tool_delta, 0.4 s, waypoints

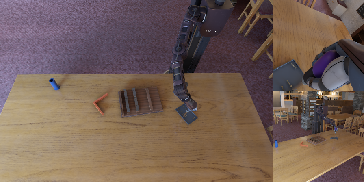R 372 1008 501, 7 99 11, 83 0 -56, 22, tips 13 22 104, 20 55 105, 5 57 105, -9 36 47, -18 35 42. Base. Camera 1180, 1 85 52, 100 -2 0

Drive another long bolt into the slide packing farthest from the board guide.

R504503503500500500485t501516496i499494499m500491497r500500500l500500501 B500500500
